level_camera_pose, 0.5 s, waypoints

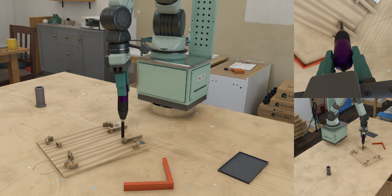R -70 290 917, 10 99 -1, 14 0 99, 34. Camera 485, 1 33 95, 100 -2 0
R483573479510599499514500599034

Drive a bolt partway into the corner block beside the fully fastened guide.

R483572473509599513514486598000
